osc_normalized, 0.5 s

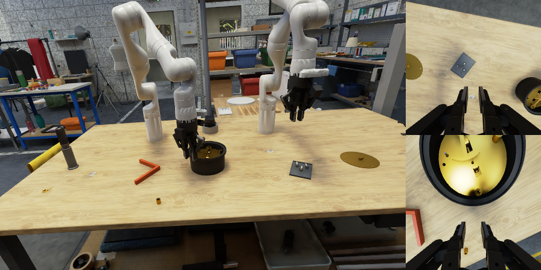R 502 -92 122, 0 0 -100, 55 84 0, 29. L 491 304 249, 1 0 -100, 16 -99 0, 20. Camera 1205 -26 501, -92 -2 -40, 1 100 -7

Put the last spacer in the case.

[0.480, -0.432, -0.125, -0.001, -0.013, -0.477, 0.33, 0.000, 0.000, 0.000, 0.000, 0.000, 0.000, 0.54]
